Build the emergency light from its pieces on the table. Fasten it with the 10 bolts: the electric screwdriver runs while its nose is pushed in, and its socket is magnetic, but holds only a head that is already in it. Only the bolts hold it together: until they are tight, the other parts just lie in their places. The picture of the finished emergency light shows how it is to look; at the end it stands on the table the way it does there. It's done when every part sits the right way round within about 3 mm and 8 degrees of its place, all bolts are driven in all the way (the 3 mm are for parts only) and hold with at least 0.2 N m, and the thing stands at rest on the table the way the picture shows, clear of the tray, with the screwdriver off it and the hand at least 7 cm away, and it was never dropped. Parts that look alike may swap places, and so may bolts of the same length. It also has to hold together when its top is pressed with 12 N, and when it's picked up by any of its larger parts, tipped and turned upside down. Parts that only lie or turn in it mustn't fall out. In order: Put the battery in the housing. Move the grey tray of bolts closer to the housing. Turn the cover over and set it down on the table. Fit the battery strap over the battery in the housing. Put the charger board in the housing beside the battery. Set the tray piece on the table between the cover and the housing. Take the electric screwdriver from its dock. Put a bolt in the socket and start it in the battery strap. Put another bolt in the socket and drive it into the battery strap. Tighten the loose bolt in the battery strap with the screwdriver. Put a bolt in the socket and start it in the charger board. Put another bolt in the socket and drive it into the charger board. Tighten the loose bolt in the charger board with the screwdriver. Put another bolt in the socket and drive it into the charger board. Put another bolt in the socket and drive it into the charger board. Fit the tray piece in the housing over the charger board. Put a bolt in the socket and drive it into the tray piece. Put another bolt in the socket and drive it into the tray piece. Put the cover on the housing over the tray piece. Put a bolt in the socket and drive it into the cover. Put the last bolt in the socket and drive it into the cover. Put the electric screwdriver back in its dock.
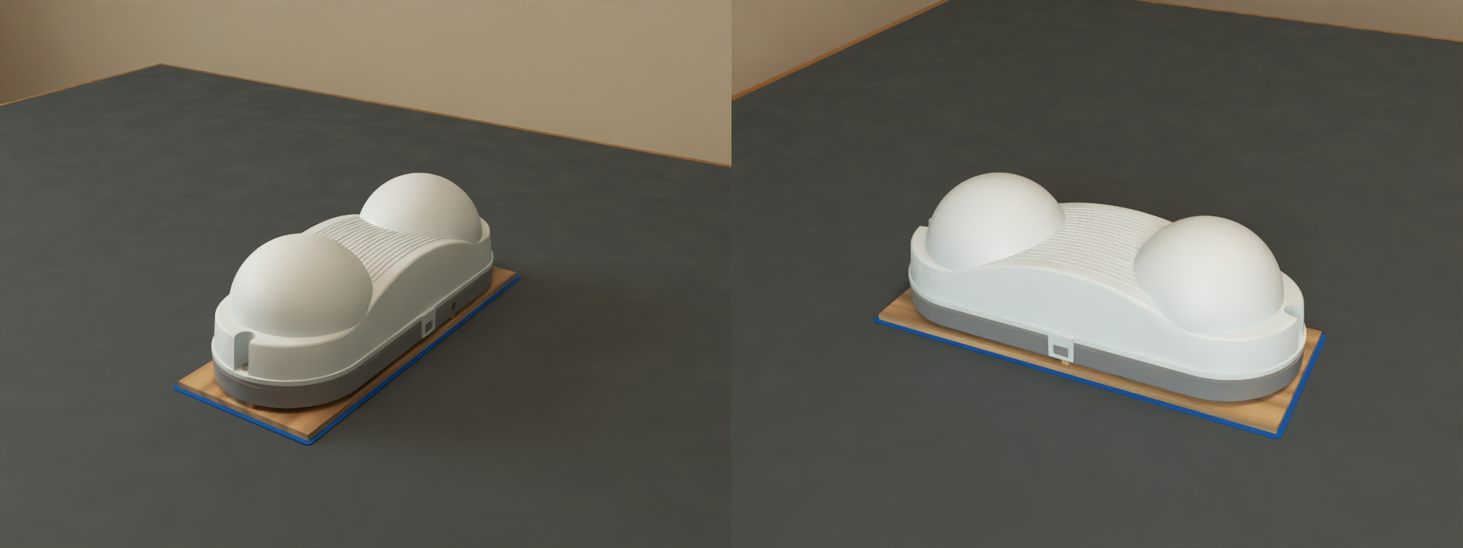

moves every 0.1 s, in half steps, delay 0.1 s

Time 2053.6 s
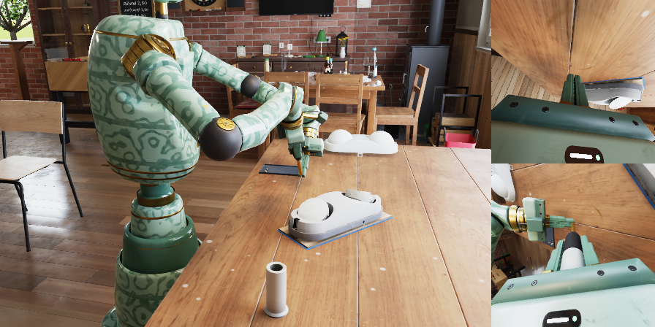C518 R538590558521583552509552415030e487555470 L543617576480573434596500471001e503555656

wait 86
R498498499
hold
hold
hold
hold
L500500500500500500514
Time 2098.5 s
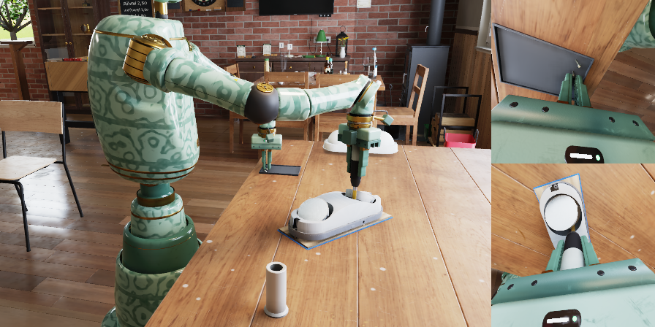C518 R574596521502600495552495415030e510541493 L517630631499600502401499511007e479557691

R500510500
R499510502 L500500500500500500497
R498510499
R498510499
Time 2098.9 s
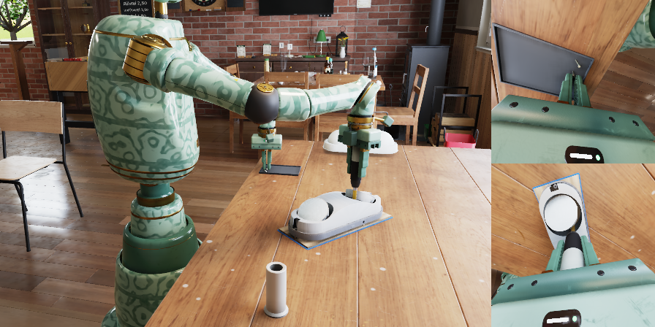C518 R574596521501600495552495415030e510541494 L517630631499600502401499511006e479557691

R498512499
hold
R498514501 L502498501
L506498502
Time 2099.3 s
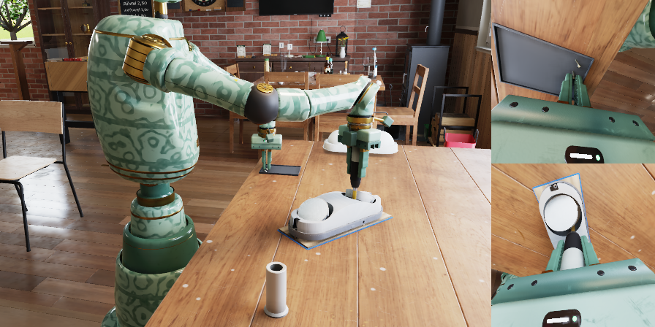C518 R574597521502600495552495415030e510541494 L517630631499600502401499511006e479557691

L513498504
R498514499 L515500504
L513500504
L512500503
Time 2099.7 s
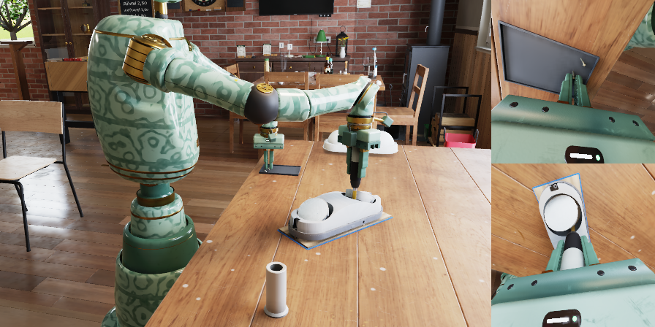C518 R574597521502600495552495415030e510541494 L520630632499600502401499511006e480557691

hold
L502500501500500500506
hold
hold
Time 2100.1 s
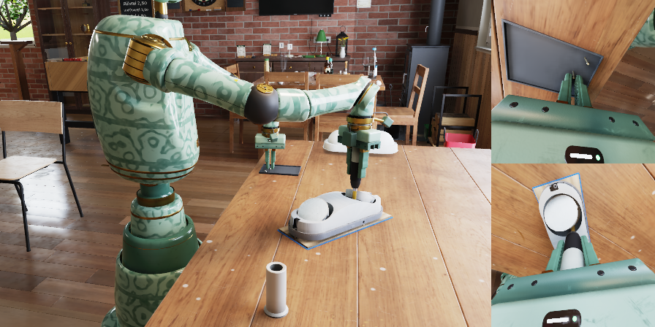C518 R574597521502600495552495415030e510542494 L521630633499600502401499511012e480557691

hold
hold
hold
hold
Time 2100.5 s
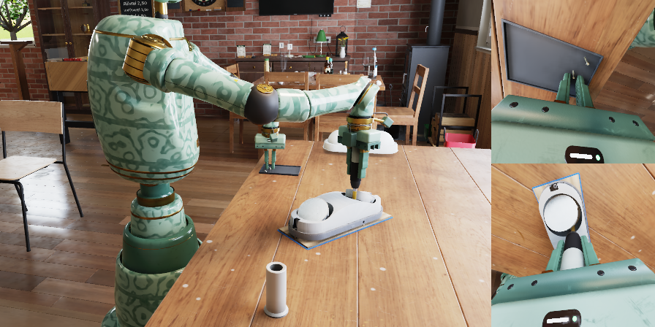C518 R574597521502600495552495415030e510542494 L521630633499600502401499511012e480557691

hold
L500494500
L501484498500498500500
L502476494498490499500
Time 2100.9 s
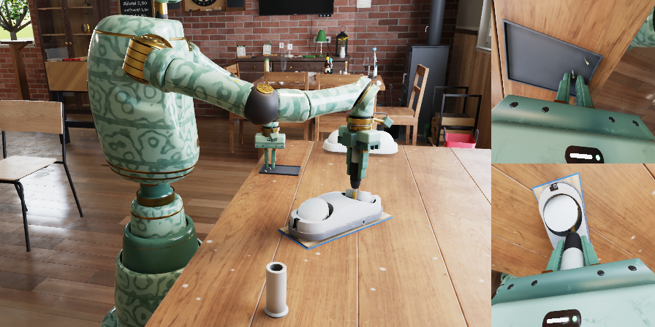C518 R574597521502600495552495415030e510542494 L521628633499600502401499511012e480556691

L501472490498478499500
L501470488498470501500
L502470484496466501500
L502472484496468499518
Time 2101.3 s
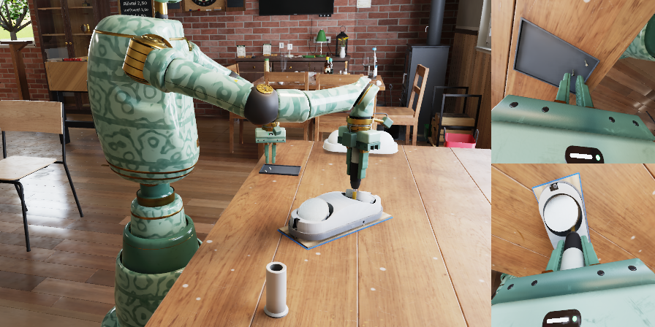C518 R574597521502600495552495415030e510542493 L521623631499600500400499494012e481555692

L501476488498474499500
L502484492498482501500
R499508502
L501500498500498500500
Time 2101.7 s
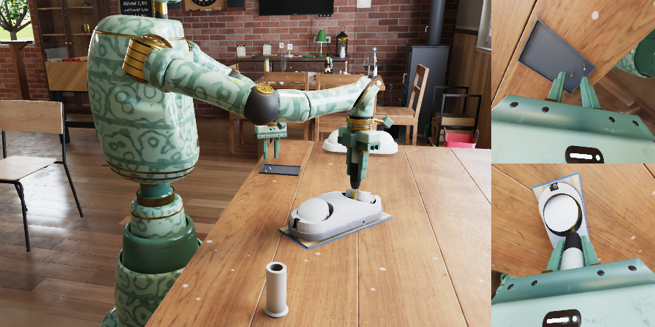C518 R574597521502600495552495415030e510542493 L521618629499600497403499477030e482553692

hold
hold
hold
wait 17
R502502499505500505500
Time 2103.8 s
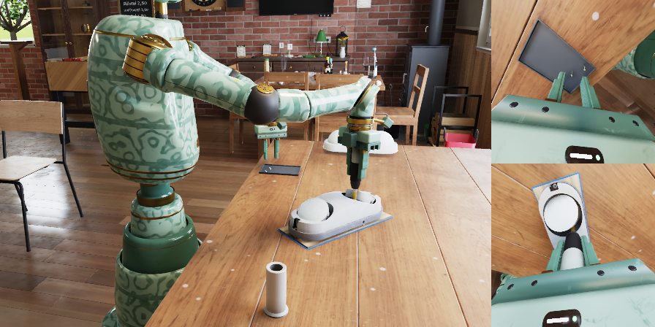C518 R574597521501600495552495415030e510542494 L521619628499600498403499476030e482553692

R505496495508500508500
R495496503501500498500
R485496510494500486500
R488492507496500491500
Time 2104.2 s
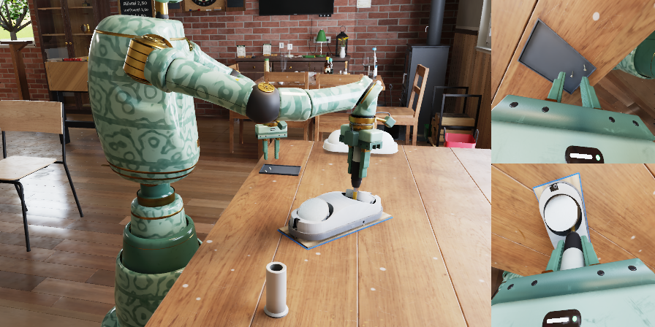C518 R574596522504600494552493415030e509542492 L522619628499600498403499476030e482553692

R502484499505502505500
R507482498
R502490501501500502500
hold
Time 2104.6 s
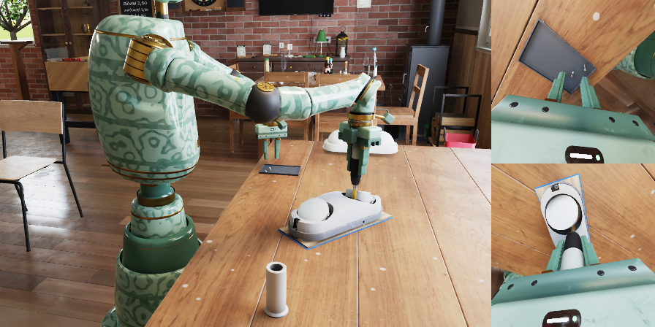C518 R574595522501600496552496415030e510540493 L522619628499600498403499476030e483553692

hold
hold
hold
hold
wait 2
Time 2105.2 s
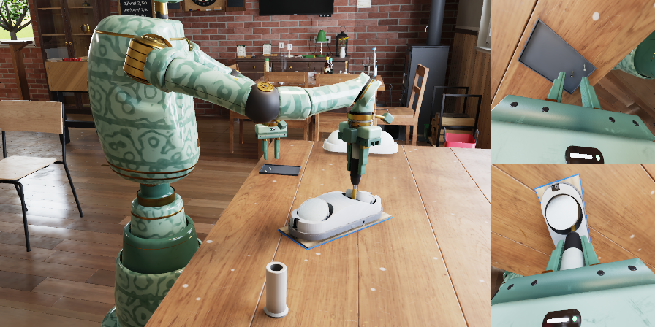C518 R574595522501600496552496415030e510540493 L522619628499600498403499476030e482553692

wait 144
R498492499 L501498504500498500500
R498486499 L506494510500492500500
R500478500 L515492519500482500500
R500468500 L523490529500474500500
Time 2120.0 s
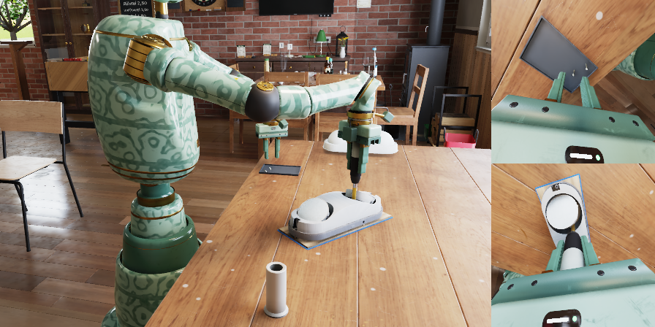C518 R574592522501600496552496415030e510539492 L523618631499600498405499470030e482552693

R500462500 L530488535500468500500
R500460500 L530486540502466501500
R496460505500502500500 L532486540502464501500
R490462514500506500500 L530486540500464500500
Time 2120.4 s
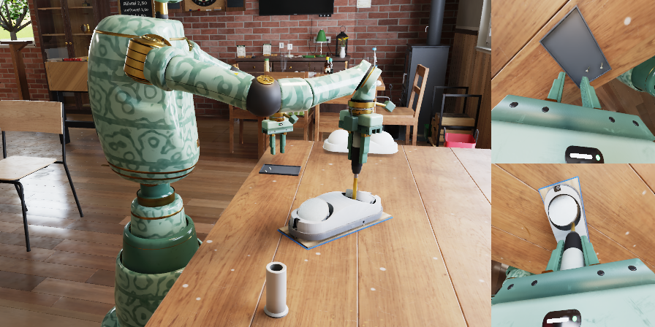C518 R574585522502600496552496415030e511536492 L529616638499600498413498450030e482550694

R479470530500512500500 L530486542500464500500
R468478549500520500500 L530486542500464500500
R456486567500528500500 L528488539500466500500
R447486577502532501500 L530488540502464501500
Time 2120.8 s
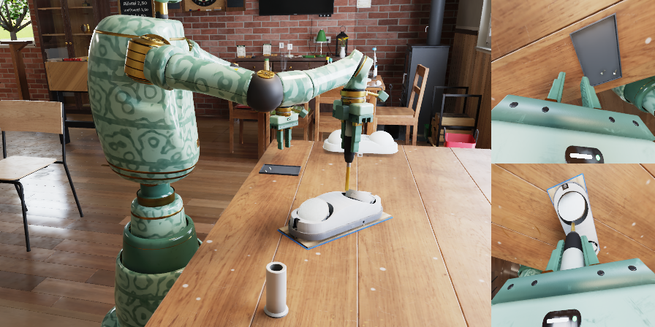C518 R569580530502600496541495409030e511533491 L536613647499600498430498429030e482547696

R444488580502534499500 L533486538502464501500
R444492582502534499500 L533484538500464500540
R446490582502534501500 L529486537500466500540
R444488582502536501500 L530486540502466501540
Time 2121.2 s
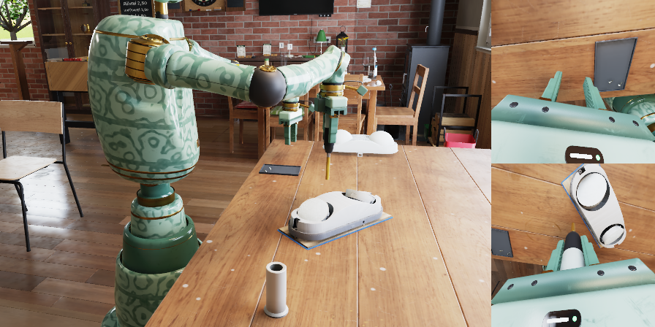C518 R558579547502600496518496402030e512531492 L543610655499600498451498413057e482545697

R442486579500536500500 L531484538502464501540
R442488579502534499500 L531484538500464500500
R445488578502534499500e512486539 L530486540500466500500
R444486580502534499500 L530488542502464501500
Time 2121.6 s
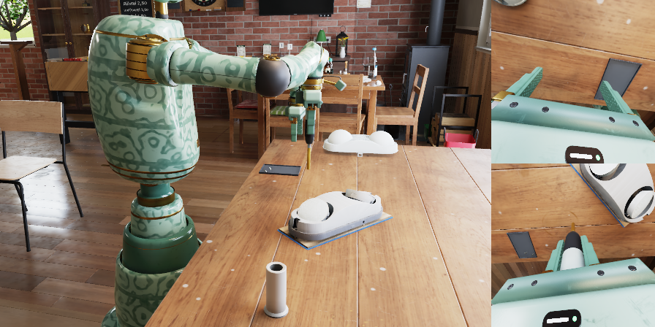C518 R546576564502600496492497400030e515526499 L550608664499600498476498403110e484542696

R444486582502534501500 L532486542502464501500
R444488580500534500500 L532484540500464500500
R445488576501534498500 L531484538500464500500
R448488573502532499500 L531484538502466499500
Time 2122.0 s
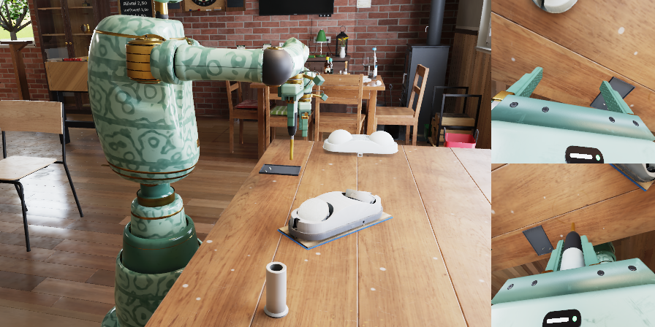C518 R534574581502600496466497406030e517522510 L557605673498600498503498400110e487540694

R458490561502526499500e502488551 L531486538502466499500
R471494544502518501500 L530488535502468501500
R485496523502510501500 L523492529500474500500
R494496507 L515494521501480498500
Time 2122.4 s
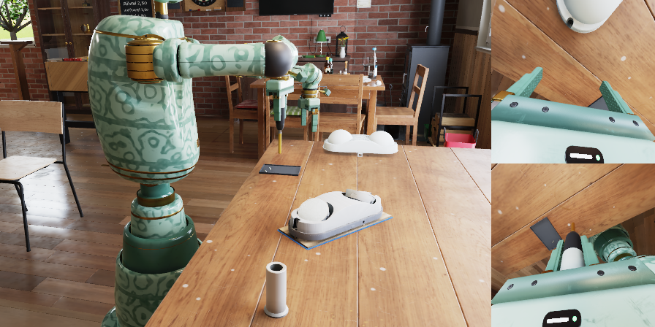C518 R526573593501600497451498413030e518518521 L564602681498600498527499404110e491539691

R498496501 L507496512502488499500
L503496505
hold
hold
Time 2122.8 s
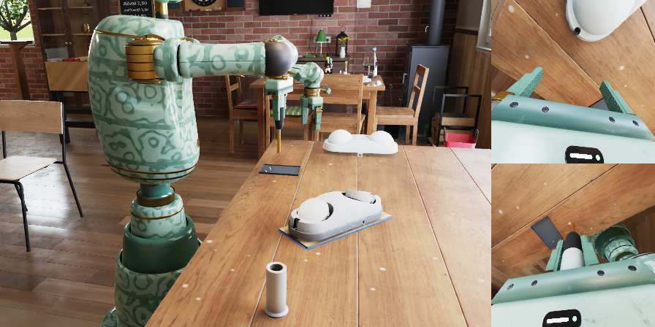C518 R526573593501600497450498413030e518518521 L566602684499600499534499406110e493538689

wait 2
L498500499
hold
B500504497
B500510492
B500517485
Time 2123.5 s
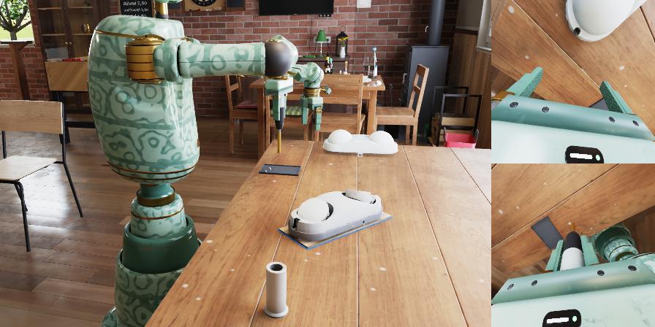C518 R526573593501600497450498413030e518518522 L566602683499600499534499406110e493538690

B501525480
B501532474
B501537469
B502542465
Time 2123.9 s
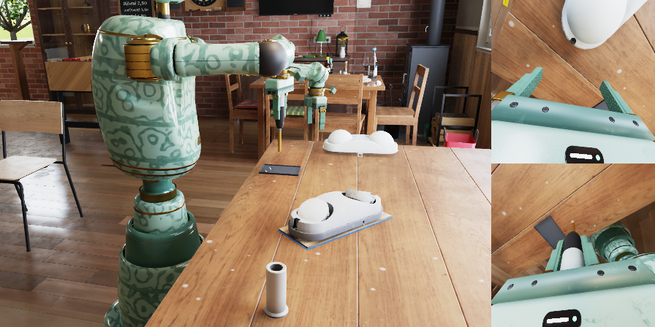C518 R527573598501600497445498417030e514518526 L572602685499600499528499404110e500538696

B502547461
B503552457
B503555455
B503556454
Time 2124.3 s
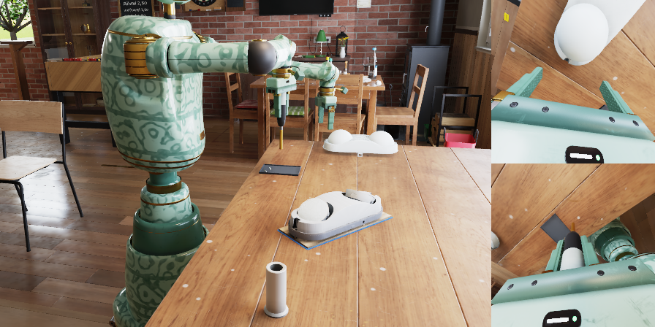C518 R529573605501600497436498423030e508518536 L583602687499600499517499401110e513538706

B503557453
B503556454
B503556454
B502552457
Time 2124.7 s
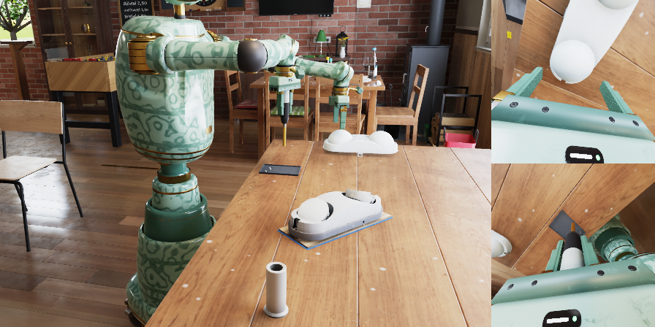C518 R533573616501600497425498434030e502518552 L600602688498600499502499400110e535538718

B502550458
B502545462
B502541466
B501535472
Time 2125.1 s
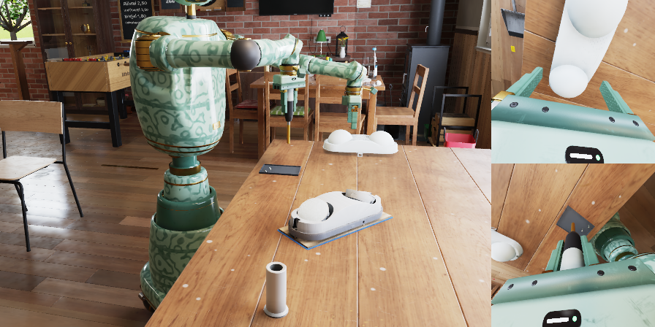C518 R537573623500600497417498444030e498518563 L612602686498600499489499401110e551538724

B501528477
B501522482
B500515488
B500507494
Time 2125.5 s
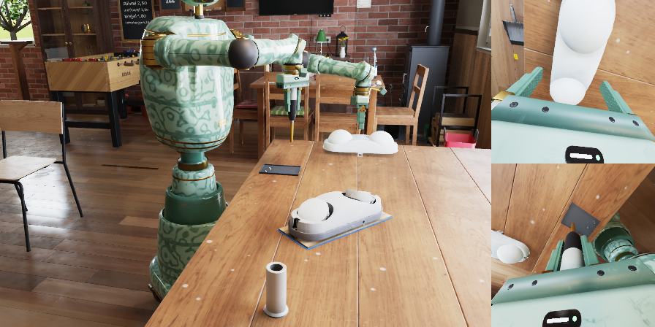C518 R540573626500600497414498449030e497518567 L619602685498600499484499401110e558538726

hold
hold
hold
hold
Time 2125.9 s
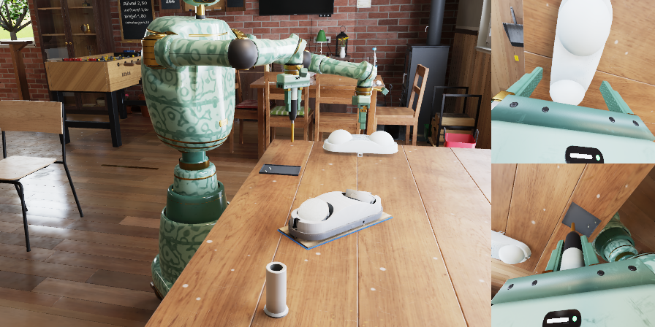C518 R540573626500600497413498450030e497518568 L619602685498600500482499402110e560538726

hold
hold
hold
hold
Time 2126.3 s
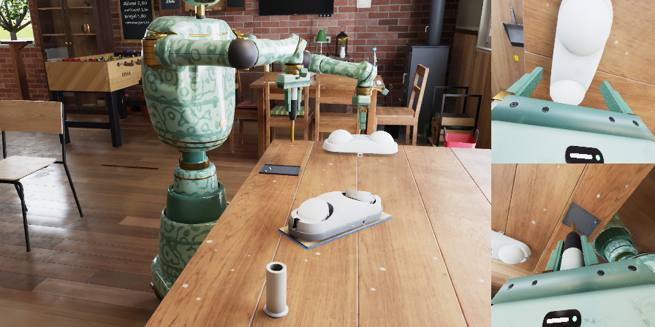C518 R540573627500600497413498450030e497518568 L619602685498600500482499402110e560538726

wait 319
L498500499
L498508499
L498520501
L498536499
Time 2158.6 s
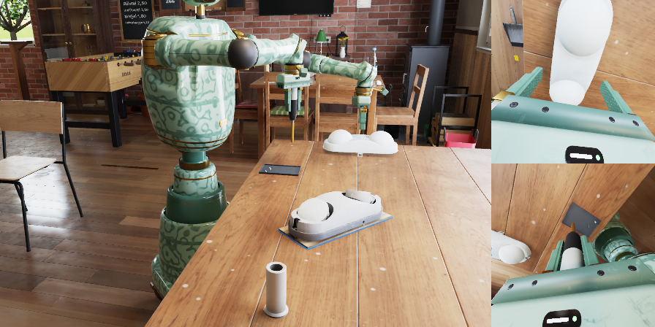C518 R540573627500600497413498450030e497518568 L619603685498600500482499402110e559538726

L497546497
L497548497
L498542499
L498530499
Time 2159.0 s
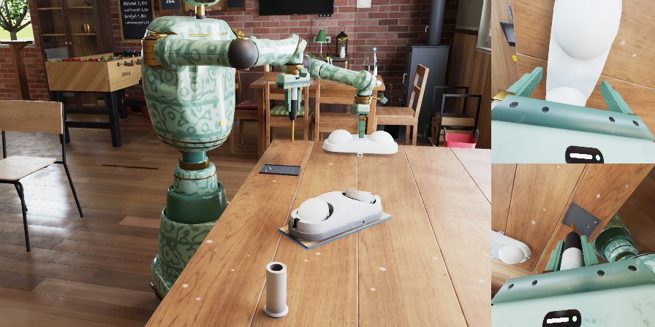C518 R540573627500600497413498450030e497518568 L619612684498600500482499402110e559543723

L500520500
L500512500
L498506499
hold
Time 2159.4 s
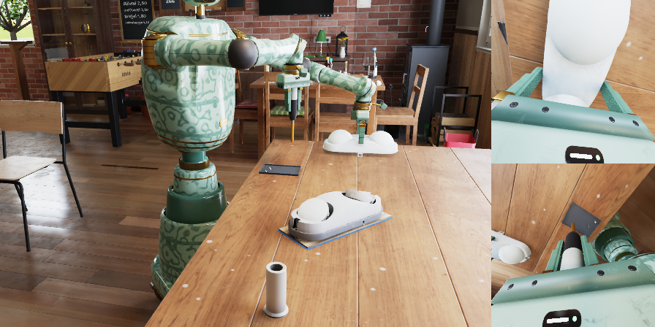C518 R540573627500600497413498450030e497518568 L619617684498600500482499402110e558545721

hold
hold
L500500500
hold
hold
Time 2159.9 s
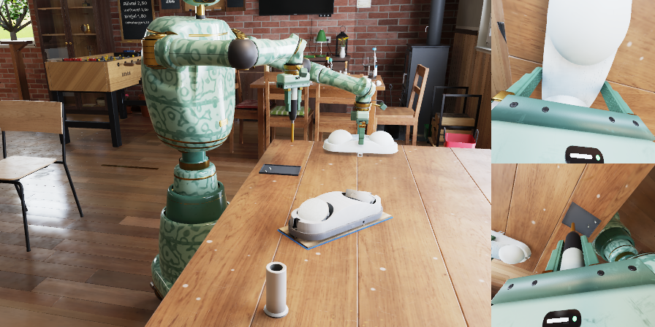C518 R540573627500600497413498450030e497518568 L619618684498600500482499402110e558545721

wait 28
L498498501500500500460
L498498501500500500460
L498498499500500500490
L500498500500500500490
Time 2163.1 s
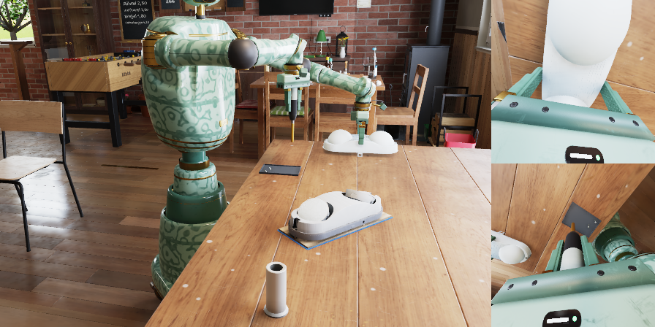C518 R540573627500600497413498450030e497518568 L619618684498600500483499402107e558545721

L500498500500500500490
hold
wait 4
L498496501
L498488499
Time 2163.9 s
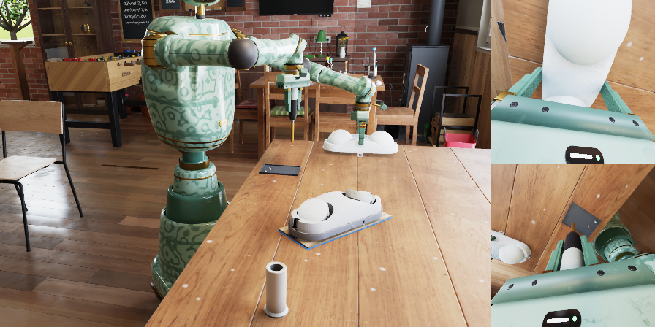C518 R540573627500600497413498450030e497518568 L619618684498600500483499402107e558545721

L500476500
L498466499
L498468499
L498480499
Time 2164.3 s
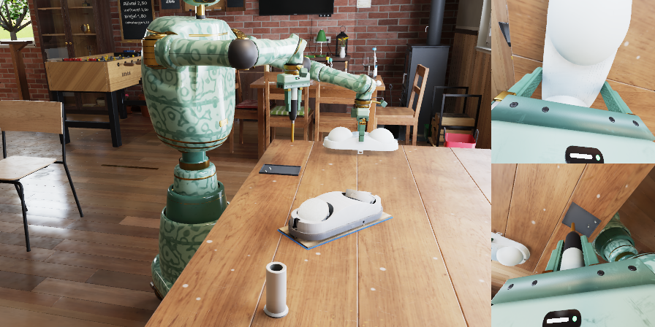C518 R540573627500600497413498450030e497518568 L619614684498600500483499402107e558544723

hold
hold
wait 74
L500494500
L500490500
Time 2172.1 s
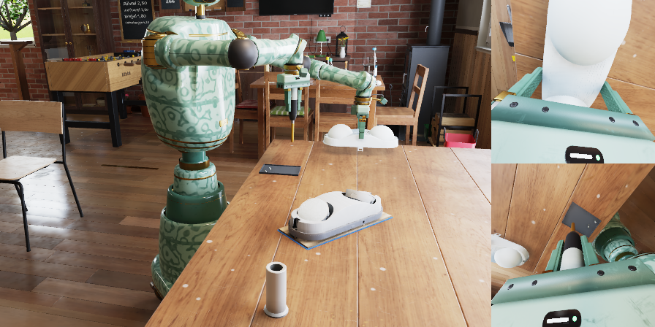C518 R540573627500600497413498450030e497518568 L619612684498600500483499402107e559543724

L499482502
L499472504
L498464501
L498468501
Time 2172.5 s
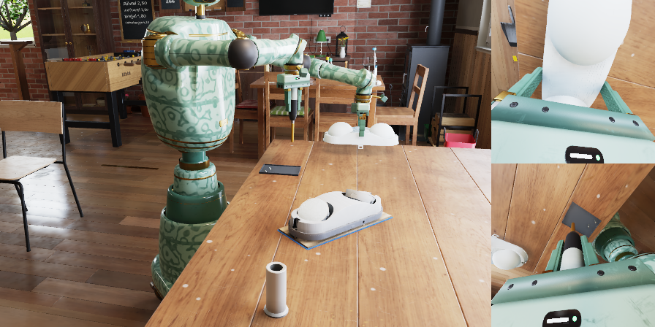C518 R540573627500600497413498450030e497518568 L619608685498600500483499402107e559541725

R500496500 L500478500
hold
L498496499
hold
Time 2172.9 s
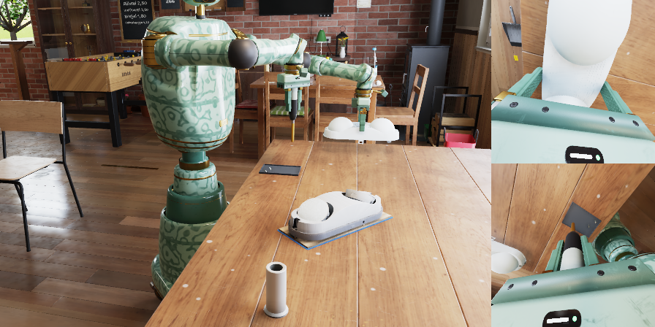C518 R540573627500600497413498450030e497518569 L619604685498600500483499402107e559539726

hold
hold
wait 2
B501498500
B502492500
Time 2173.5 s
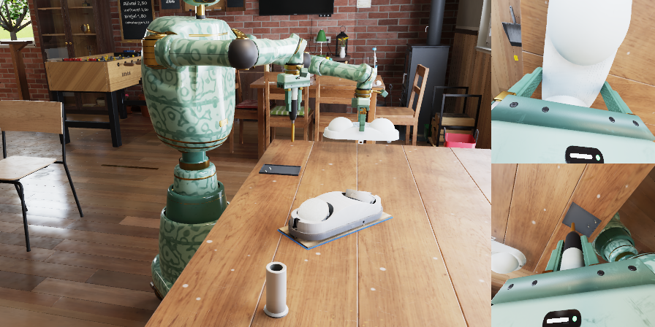C518 R540573627500600497413498450030e497518569 L619604685498600500483499402107e559539726

B504484500
B507476500
B509468500
B511460500
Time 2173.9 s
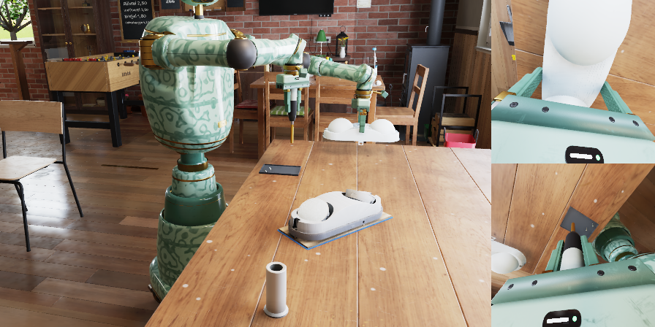C518 R539573621500600497413498450030e496518562 L618604678498600499483499402107e558539720

L499496498 B513453500
B515447500
B516442499
B517439499
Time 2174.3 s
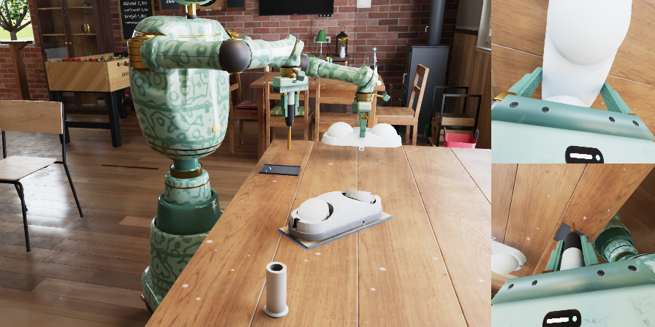C518 R534573597500600497413498450030e490518536 L613604655498600500483499402107e552539693

B518435500
B519432500
B519432500
R498498499 B519432500
